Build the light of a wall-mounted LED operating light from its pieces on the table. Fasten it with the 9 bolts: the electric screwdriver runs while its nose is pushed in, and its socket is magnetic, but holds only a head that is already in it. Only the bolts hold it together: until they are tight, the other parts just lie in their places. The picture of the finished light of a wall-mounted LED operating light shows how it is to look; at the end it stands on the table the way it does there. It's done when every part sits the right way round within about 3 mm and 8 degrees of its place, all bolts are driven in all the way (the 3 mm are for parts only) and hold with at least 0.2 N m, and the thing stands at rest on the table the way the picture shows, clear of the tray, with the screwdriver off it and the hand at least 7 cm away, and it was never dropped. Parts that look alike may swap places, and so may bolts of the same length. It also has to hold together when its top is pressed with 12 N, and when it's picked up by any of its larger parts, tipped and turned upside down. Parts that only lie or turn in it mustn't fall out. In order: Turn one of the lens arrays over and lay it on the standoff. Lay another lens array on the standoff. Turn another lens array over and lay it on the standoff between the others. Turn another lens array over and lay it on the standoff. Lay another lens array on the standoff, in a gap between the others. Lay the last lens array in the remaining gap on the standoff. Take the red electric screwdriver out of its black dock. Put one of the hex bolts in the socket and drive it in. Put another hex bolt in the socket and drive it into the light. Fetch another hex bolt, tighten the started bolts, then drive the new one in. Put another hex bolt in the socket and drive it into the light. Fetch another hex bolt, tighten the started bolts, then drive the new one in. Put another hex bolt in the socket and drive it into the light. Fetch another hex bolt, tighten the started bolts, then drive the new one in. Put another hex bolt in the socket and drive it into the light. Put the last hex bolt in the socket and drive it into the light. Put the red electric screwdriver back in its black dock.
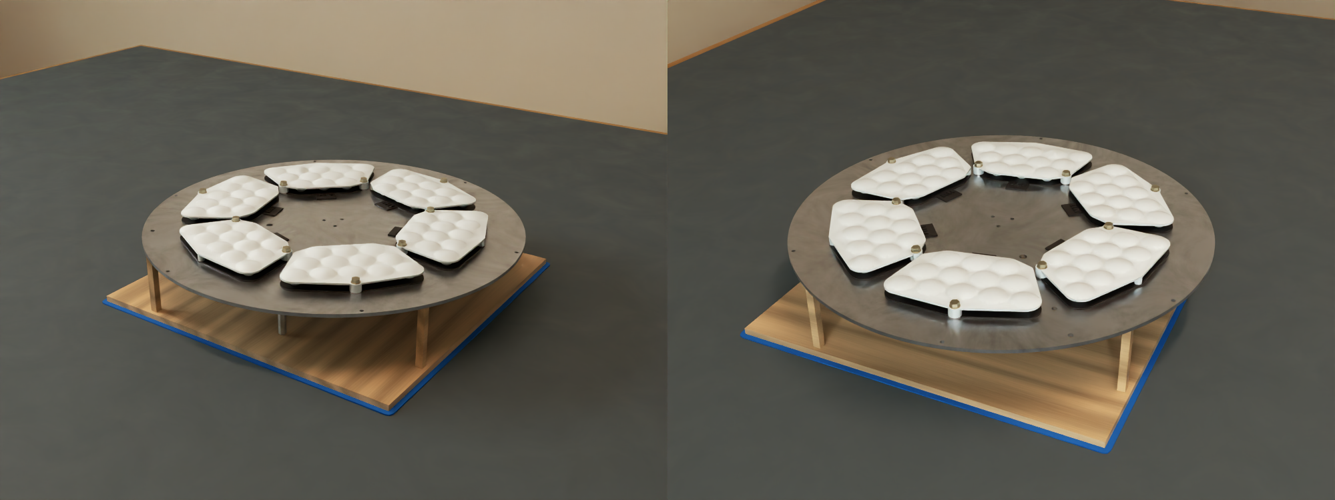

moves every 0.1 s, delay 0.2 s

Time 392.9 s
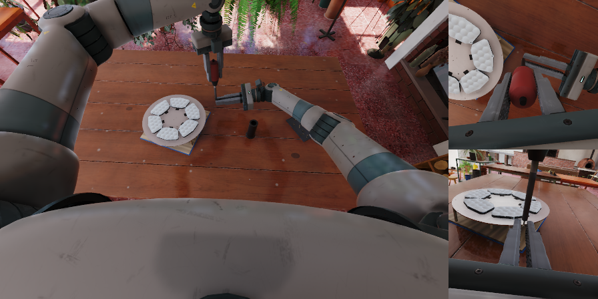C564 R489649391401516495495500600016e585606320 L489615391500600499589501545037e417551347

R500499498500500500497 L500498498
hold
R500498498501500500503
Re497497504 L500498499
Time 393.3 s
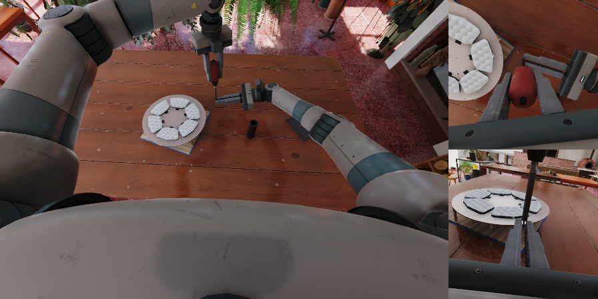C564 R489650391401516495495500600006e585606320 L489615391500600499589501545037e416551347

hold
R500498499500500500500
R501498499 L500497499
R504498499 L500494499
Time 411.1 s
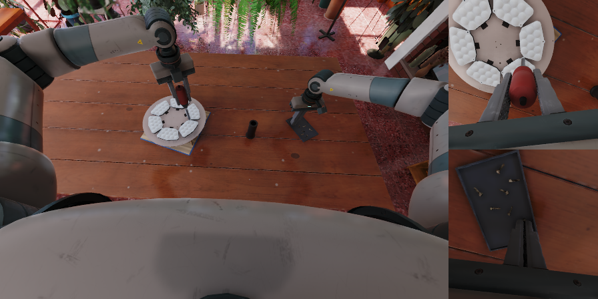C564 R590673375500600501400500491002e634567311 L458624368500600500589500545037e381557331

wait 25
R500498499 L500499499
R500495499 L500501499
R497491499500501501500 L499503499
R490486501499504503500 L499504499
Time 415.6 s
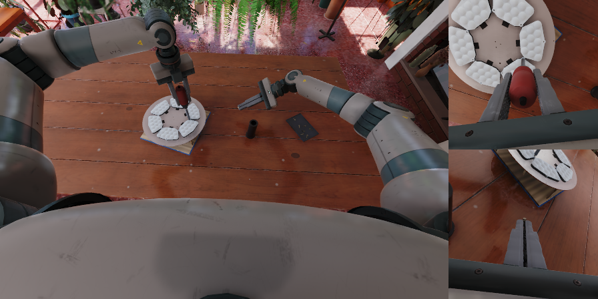C564 R515655386415553494473466590002e612591318 L457625368500600499589500545037e381558331

R444486509475510522500
R459489506481506517500
R474492503487504511500
R487495502
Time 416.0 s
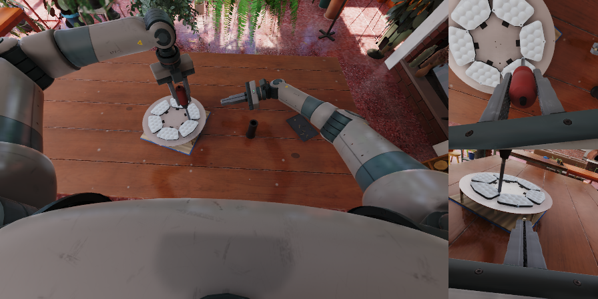C564 R494651390403525494492492599002e593603320 L458625368501600499589500545037e381558331

hold
hold
hold
hold
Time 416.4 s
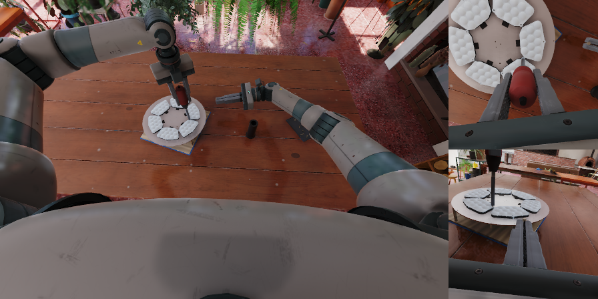C564 R489649391402518495495500600002e585606321 L458625368501600499589500545037e381558331

hold
L500500498
L500499498
L500498498
L500498499
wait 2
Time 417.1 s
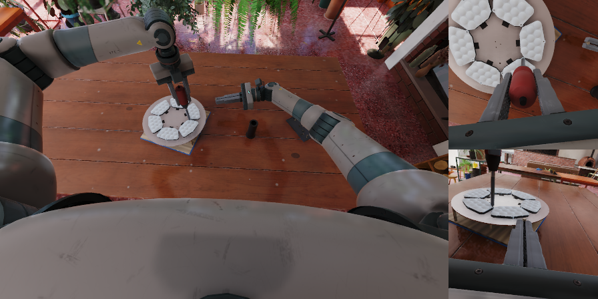C564 R489649391402518495495500600002e585606321 L458625368501600500589499545037e381558331

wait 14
L501498499
L501497498
L501494499
L500490499
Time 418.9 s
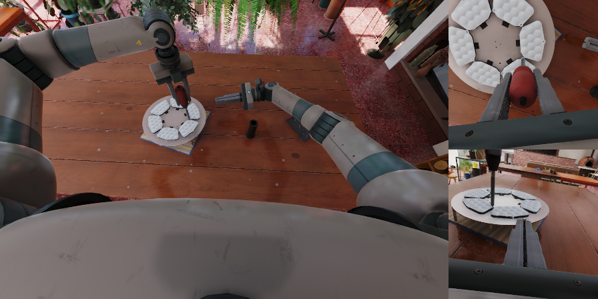C564 R489649391402518495495500600002e585606321 L457625368501600500589499545037e380558331

R500498498 L501483499
L502477500
L508474504
L516473510
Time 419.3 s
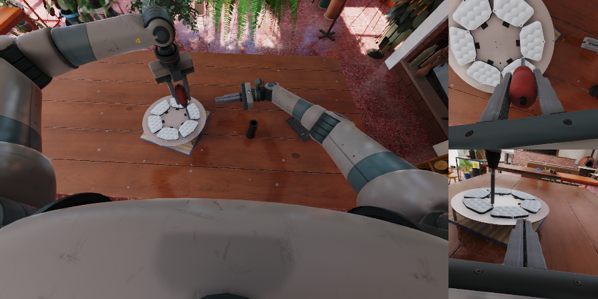C564 R489649391402518495495500600002e586606321 L458623368501600500589499545037e381557330

L527476518
L537480525e541488524
Re496497504 L545485531
L549487535
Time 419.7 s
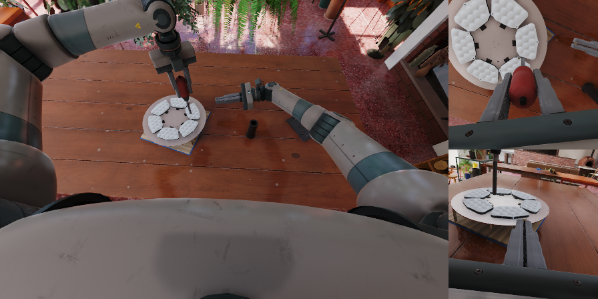C564 R489649391402518495495500600002e586606321 L460616370501600500589499545037e385553334

L548489535
L545491533
L538495527
L529500521
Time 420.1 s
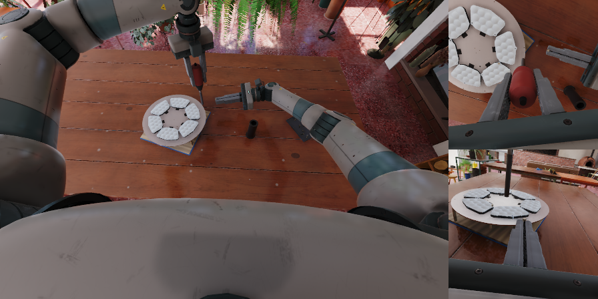C564 R489649391402518495495500600002e586605321 L474611380500600499589500545037e401550342

L517504513
L508505506
L502504502
hold
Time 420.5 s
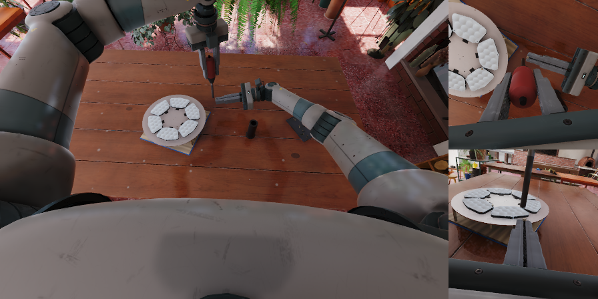C564 R489649391402517495495500600002e586605321 L486610389500600499589500545037e413549346

hold
hold
hold
hold
hold
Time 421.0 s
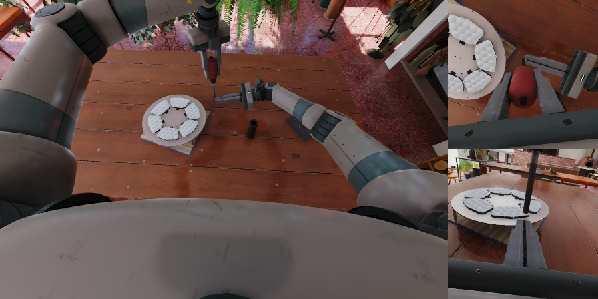C564 R489649391402518495495500600002e586605321 L487612391501600500589500545037e414550346

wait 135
L501498498
L502499498500500501500
L503501499
L504503500
L504504500
L504503499
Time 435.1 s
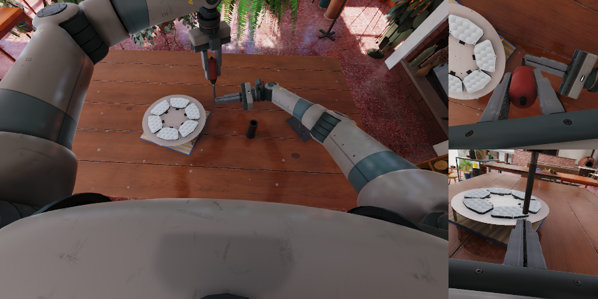C564 R489649391402518495495500600002e586605321 L488613391500600500589500545037e415550346

L502502498
L501501498
hold
L500500499
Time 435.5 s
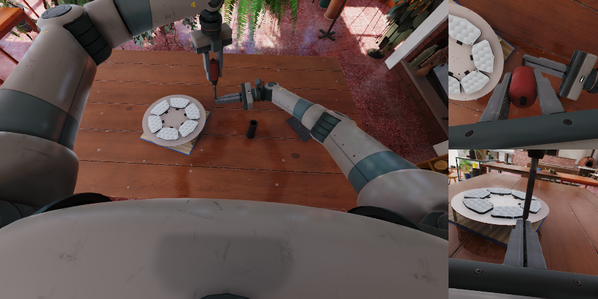C564 R489649391402518495495500600002e586605321 L489614391500600500589500545037e416551347

hold
hold
hold
hold
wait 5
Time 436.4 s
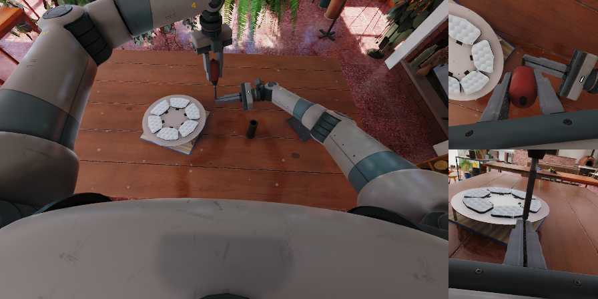C564 R489650391402518495495500600002e586605321 L489615391500600500589501545037e416551347

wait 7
L500499498
hold
L500499497
hold
hold
R500497499500500501500 L501501498
L501502498
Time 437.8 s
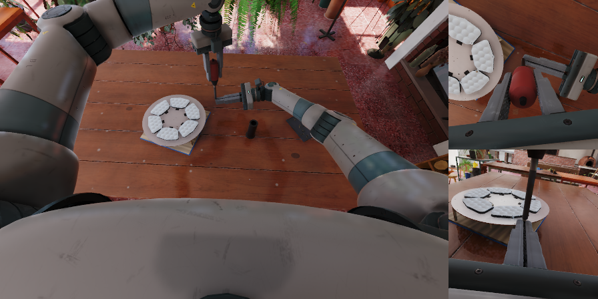C564 R489650391402518495495500600002e586605321 L489615391500600500589500545037e416551347

L500504498
L500505498
hold
hold
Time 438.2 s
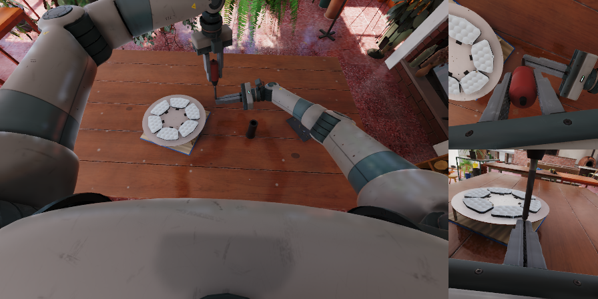C564 R489650391402518495495500600002e585605321 L489615391500600500589500545037e416551347

hold
hold
R500497498 L500499498
L500496498
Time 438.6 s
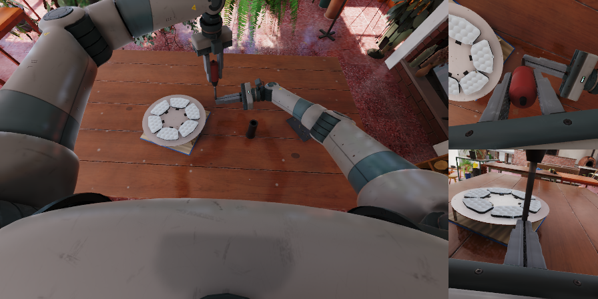C564 R489650391402518495495500600002e585605321 L489616391500600500589500545037e416552347

hold
hold
hold
hold
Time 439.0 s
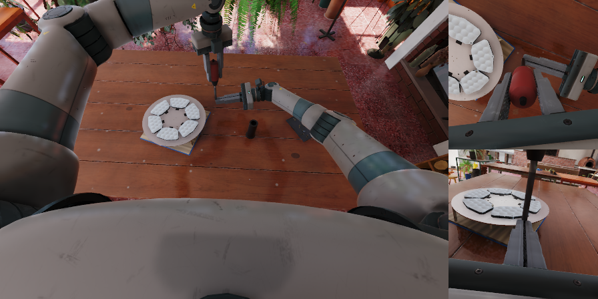C564 R489649391402517495495500600002e586605321 L489615390500600500589500545037e416551347

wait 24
R500498499500500500514
R500498499500500500508
hold
hold
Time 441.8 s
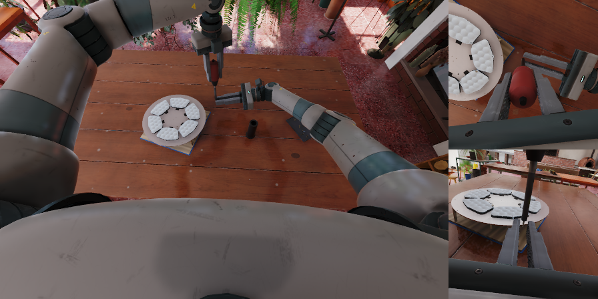C564 R489649391402517495495500600014e586605321 L489615390500600500589500545037e416551347

R500499498
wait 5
L499497499
R503499499 L499495499
R509499498500500498500 L498492498
R520501497500500495500 L496488496
R532502494500500491500 L491486491
